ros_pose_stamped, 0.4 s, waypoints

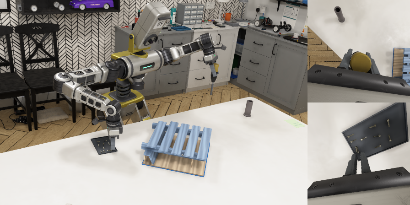R 312 -418 29, 0 0 -100, -83 55 0, 12. L 394 285 284, 39 15 -91, 34 -94 -1, 36. Base. Camera 1391 -1341 944, -61 67 -42, 72 69 7
right_pose: {position: {x: 0.3120, y: -0.4182, z: 0.0293}, orientation: {x: -0.472, y: 0.881, z: 0.001, w: 0.001}}
right_gripper: {position: 0.0122}
left_pose: {position: {x: 0.3940, y: 0.2851, z: 0.2845}, orientation: {x: -0.962, y: -0.168, z: -0.210, w: 0.040}}
left_gripper: {position: 0.0363}
base: {forward: 0.0000, left: 0.0000, turn_left: 0.000}

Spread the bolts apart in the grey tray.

right_pose: {position: {x: 0.3124, y: -0.4173, z: 0.0198}, orientation: {x: -0.454, y: 0.891, z: 0.001, w: 0.001}}
right_gripper: {position: 0.0064}
left_pose: {position: {x: 0.3934, y: 0.2848, z: 0.2857}, orientation: {x: -0.962, y: -0.168, z: -0.210, w: 0.040}}
left_gripper: {position: 0.0263}
